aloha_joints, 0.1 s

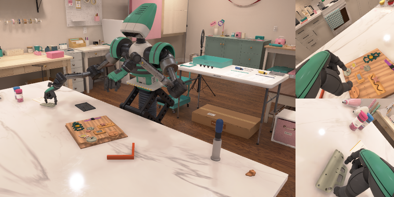R joints 34 41 -22 86 10 -92 79, 551 -438 25, 0 1 -100, 37 -93 -1, 45, tips 15 6 124, 15 88 126, 6 43 74, -10 41 66, -21 40 59. L joints 46 49 -11 112 68 -87 19, 523 237 271, -1 -24 -97, -96 29 -6, 18, tips 15 -23 125, 15 -69 126, 6 -43 74, -10 -40 66, -21 -39 60. Torso joints 230. Base. Camera 1406 1309 713, -70 -63 -34, -68 74 2
[0.799, 0.862, -0.199, 1.947, 1.189, -1.520, 0.331, 0.19, 0.015, -0.023, 0.125, 0.015, -0.069, 0.126, 0.006, -0.043, 0.074, -0.010, -0.040, 0.066, -0.021, -0.039, 0.060, 0.601, 0.721, -0.388, 1.501, 0.173, -1.611, 1.382, 0.47, 0.015, 0.006, 0.124, 0.015, 0.088, 0.126, 0.006, 0.043, 0.074, -0.010, 0.041, 0.066, -0.021, 0.040, 0.059, 0.230, 0.000, 0.000, 0.000]

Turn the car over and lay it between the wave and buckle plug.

[0.799, 0.862, -0.199, 1.947, 1.189, -1.520, 0.331, 0.18, 0.015, -0.024, 0.125, 0.015, -0.069, 0.125, 0.006, -0.043, 0.074, -0.010, -0.040, 0.066, -0.021, -0.039, 0.059, 0.599, 0.718, -0.390, 1.494, 0.169, -1.602, 1.385, 0.47, 0.015, 0.005, 0.124, 0.015, 0.089, 0.126, 0.006, 0.043, 0.074, -0.010, 0.041, 0.066, -0.021, 0.040, 0.059, 0.230, 0.000, 0.000, 0.000]
